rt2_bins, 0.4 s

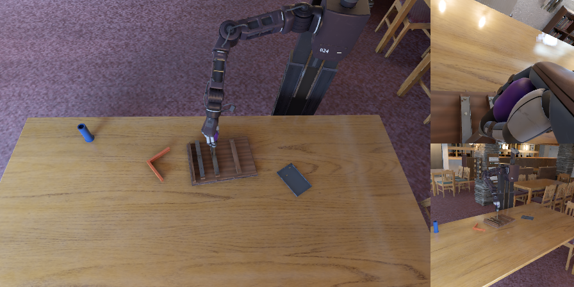R 538 -429 183, 4 19 -98, 97 -23 -1, 21, tips 13 22 104, 19 54 104, 6 58 104, -8 36 47, -18 35 43. Base. Camera 1162 -314 1180, -52 -9 -85, -21 98 2

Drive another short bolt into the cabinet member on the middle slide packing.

0 128 128 128 128 128 128 235 128 128 128 128 128 128 128 128 128 128 128 128 128 128 128 128 128 128
